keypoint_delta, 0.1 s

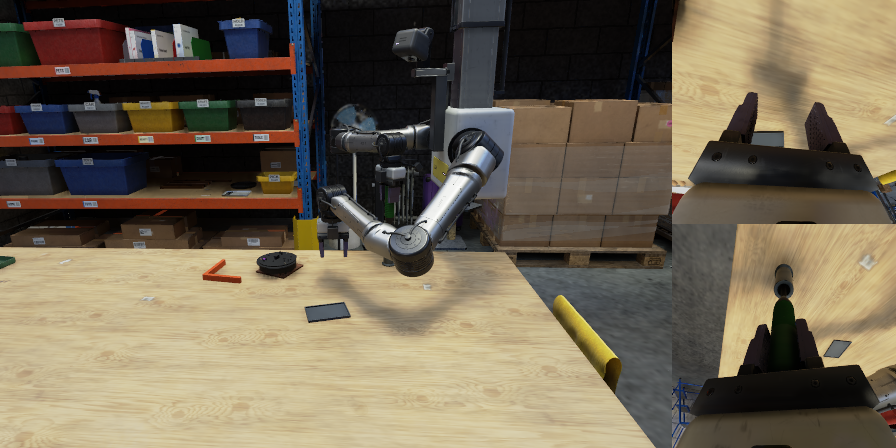R 166 347 1346, -2 100 -1, 51 1 -86, 30. L -19 484 1224, 0 100 0, 100 0 0, 60. Base. Camera 583, -1 31 95, 100 3 0

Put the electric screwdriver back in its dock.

R501524499515500475485500526 L500500500 B500500500
